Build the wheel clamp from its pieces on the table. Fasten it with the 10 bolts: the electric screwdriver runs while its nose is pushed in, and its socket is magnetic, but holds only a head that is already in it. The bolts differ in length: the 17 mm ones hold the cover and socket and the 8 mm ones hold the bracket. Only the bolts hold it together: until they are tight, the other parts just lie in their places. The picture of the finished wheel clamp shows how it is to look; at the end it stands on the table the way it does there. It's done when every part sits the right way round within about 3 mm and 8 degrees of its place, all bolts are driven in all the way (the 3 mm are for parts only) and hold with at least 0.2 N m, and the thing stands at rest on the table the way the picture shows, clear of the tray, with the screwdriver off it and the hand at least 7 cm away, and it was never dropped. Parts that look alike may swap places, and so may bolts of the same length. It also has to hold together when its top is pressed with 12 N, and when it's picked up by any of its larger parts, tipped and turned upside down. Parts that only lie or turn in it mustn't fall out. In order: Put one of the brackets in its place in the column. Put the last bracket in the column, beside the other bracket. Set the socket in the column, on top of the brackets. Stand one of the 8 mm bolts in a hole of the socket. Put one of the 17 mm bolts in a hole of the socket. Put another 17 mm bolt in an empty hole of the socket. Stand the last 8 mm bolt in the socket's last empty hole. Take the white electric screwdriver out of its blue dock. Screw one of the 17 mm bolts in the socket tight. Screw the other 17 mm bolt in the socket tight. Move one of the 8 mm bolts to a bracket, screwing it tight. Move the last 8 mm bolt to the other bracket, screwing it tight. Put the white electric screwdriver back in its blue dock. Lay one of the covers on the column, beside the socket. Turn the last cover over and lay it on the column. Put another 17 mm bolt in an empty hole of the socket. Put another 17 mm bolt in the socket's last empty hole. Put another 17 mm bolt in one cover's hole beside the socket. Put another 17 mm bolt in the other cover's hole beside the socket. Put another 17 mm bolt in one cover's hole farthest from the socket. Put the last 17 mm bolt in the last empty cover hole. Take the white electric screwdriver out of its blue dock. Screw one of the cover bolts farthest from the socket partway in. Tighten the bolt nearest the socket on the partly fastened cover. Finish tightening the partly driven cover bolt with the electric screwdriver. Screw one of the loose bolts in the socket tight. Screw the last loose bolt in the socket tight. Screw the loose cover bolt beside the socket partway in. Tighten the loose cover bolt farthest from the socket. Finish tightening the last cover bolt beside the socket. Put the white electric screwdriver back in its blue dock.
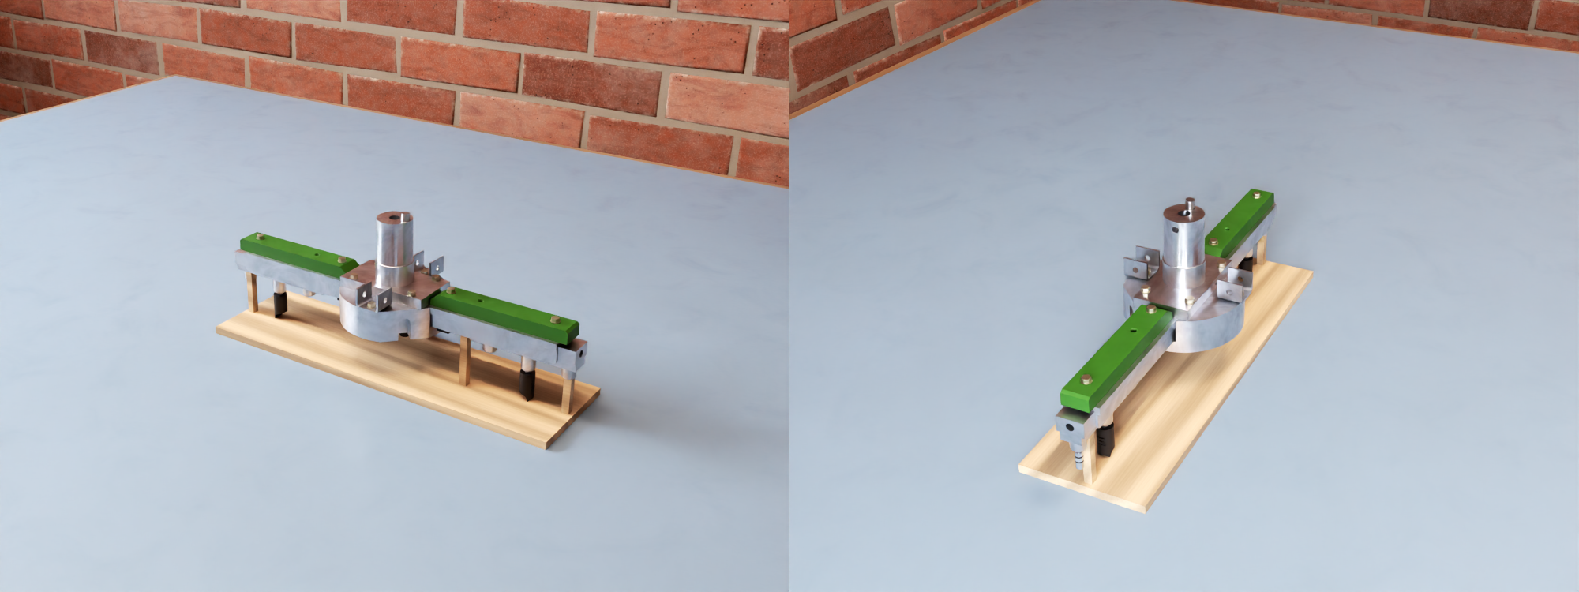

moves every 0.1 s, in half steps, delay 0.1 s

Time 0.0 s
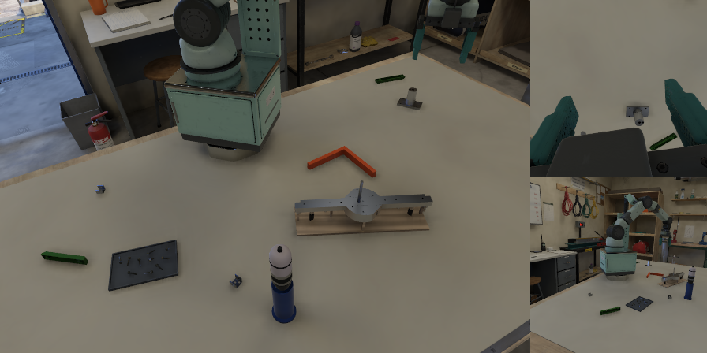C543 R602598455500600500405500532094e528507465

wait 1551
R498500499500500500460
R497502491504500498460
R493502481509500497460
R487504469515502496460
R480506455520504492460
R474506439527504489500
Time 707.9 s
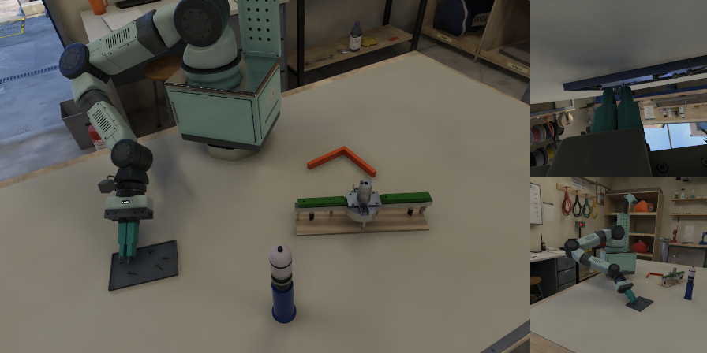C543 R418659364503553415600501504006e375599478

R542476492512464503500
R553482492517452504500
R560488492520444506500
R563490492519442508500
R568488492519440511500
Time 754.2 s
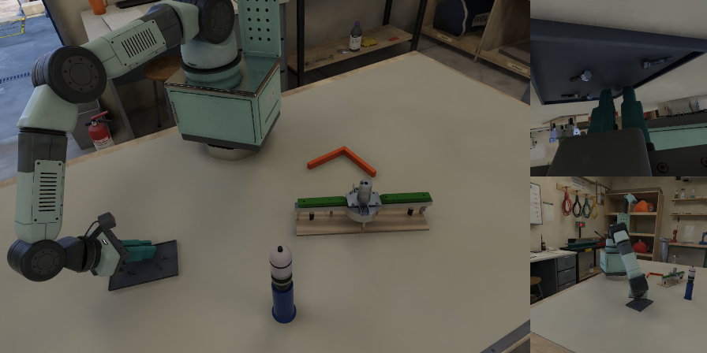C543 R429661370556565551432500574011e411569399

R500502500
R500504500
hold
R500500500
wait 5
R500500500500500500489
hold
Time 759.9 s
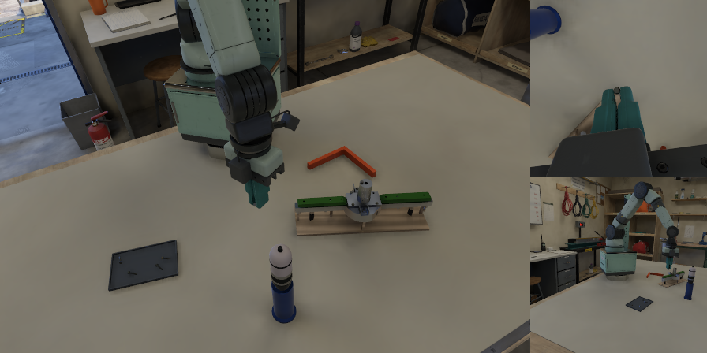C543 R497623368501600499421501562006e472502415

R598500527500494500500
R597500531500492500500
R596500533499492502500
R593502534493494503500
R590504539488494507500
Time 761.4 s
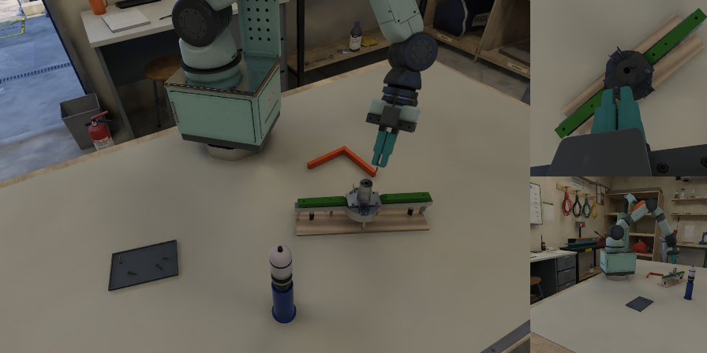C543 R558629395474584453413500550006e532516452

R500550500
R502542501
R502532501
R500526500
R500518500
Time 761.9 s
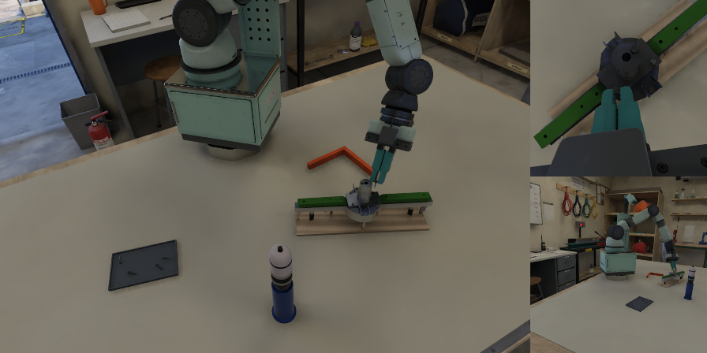C543 R558641395473583452413500549006e539525453

R500512500
R500506500
hold
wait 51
R498502499
R498504499
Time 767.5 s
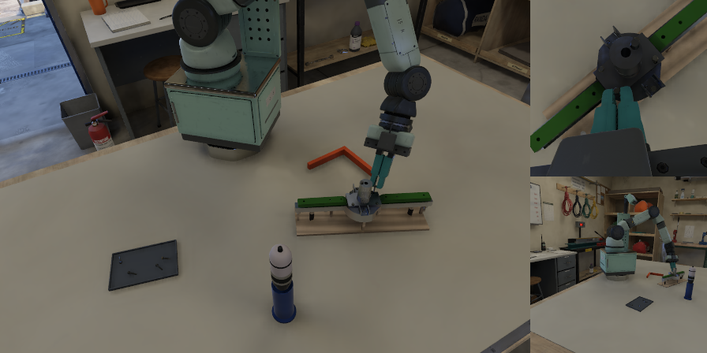C543 R558644395473584452413500549006e540527453

R500504500
R502504501
hold
R500502500
R501504498
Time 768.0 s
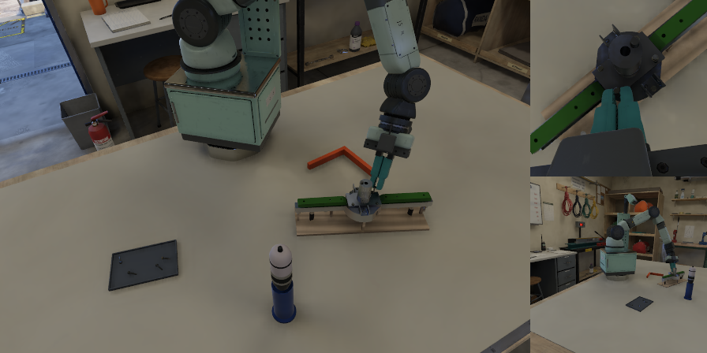C543 R558645395473584452413500549006e540528453

hold
R500504500
hold
R500504500
hold
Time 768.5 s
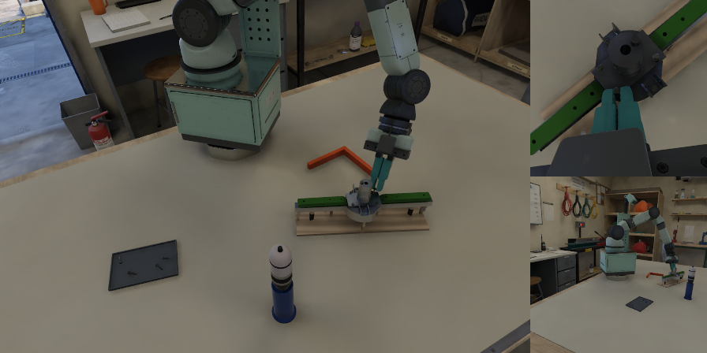C543 R558646395473584452413500549006e541529453

R501504498
R501504498
R500504500
hold
R500502500
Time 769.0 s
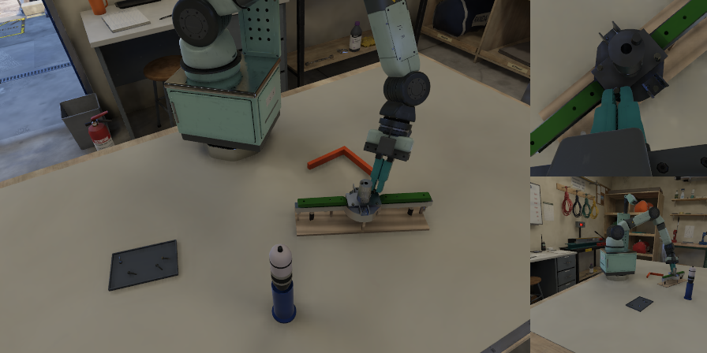C543 R559647395473584452413500549006e541530452

hold
hold
hold
hold
hold
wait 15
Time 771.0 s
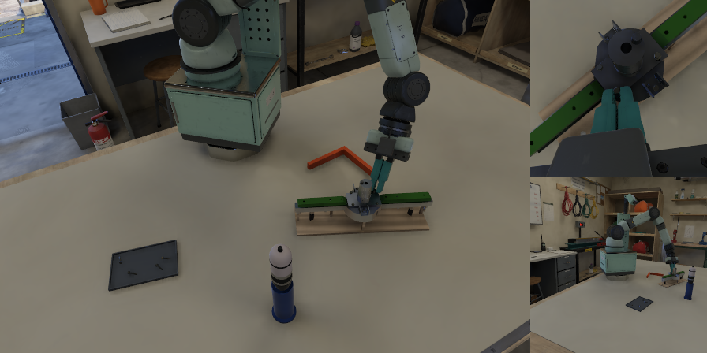C543 R559648395473584452413500549006e541530452

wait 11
R500500500500500500514
R500500500500500500505
hold
hold
hold
hold
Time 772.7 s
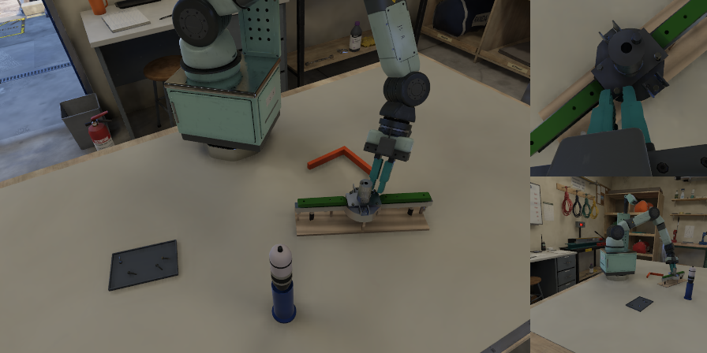C543 R559648395473584452413500549011e541530453

hold
hold
hold
hold
hold
hold
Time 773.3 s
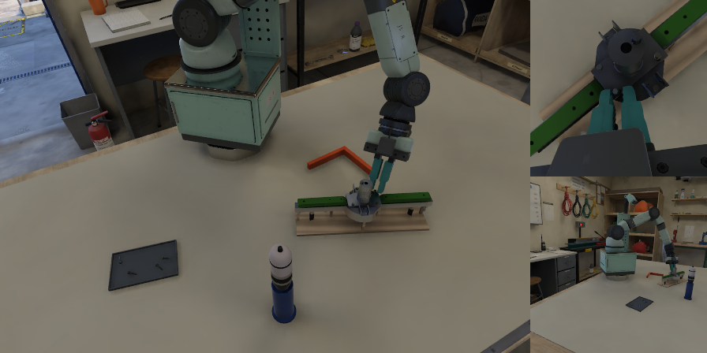C543 R559648395473584452413500549011e541530453

hold
hold
hold
hold
hold
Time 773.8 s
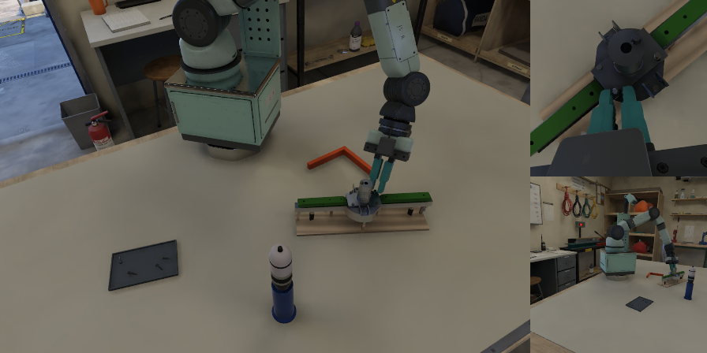C543 R559648395473584452413500549011e541530453

hold
hold
hold
hold
hold
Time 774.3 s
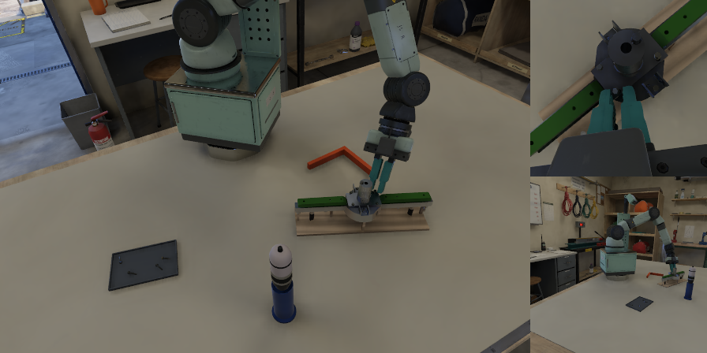C543 R559648395473584452413500549011e541530453

hold
hold
hold
hold
hold
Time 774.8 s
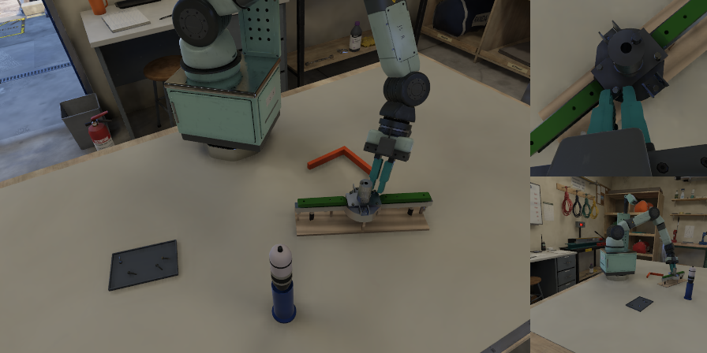C543 R559648395473584452413500549011e541530453

hold
hold
hold
hold
hold
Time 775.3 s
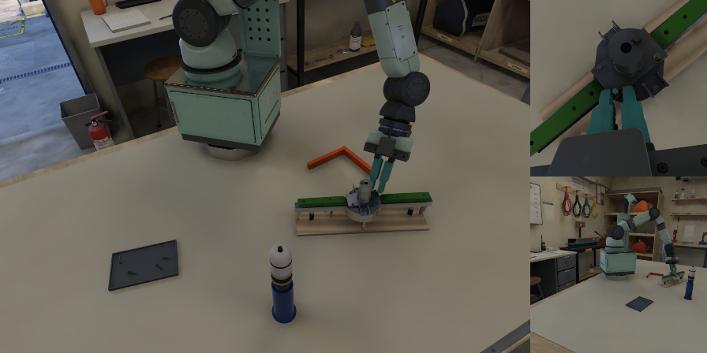C543 R559648395473584452413500549011e541530453

hold
hold
hold
hold
hold
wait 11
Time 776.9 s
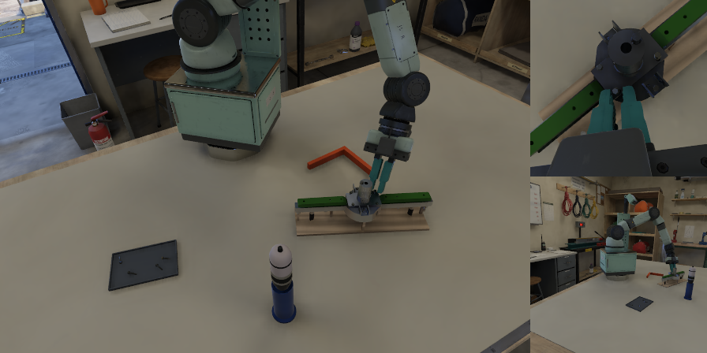C543 R559648395473584452413500549011e541530453

hold
hold
hold
hold
hold
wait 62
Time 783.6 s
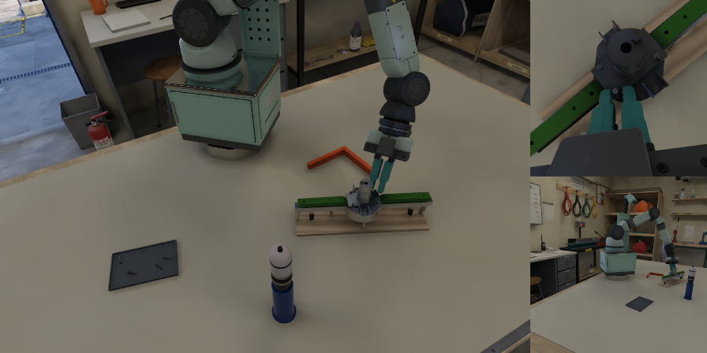C543 R559648395473584452413500549011e541530453

hold
hold
hold
hold
hold
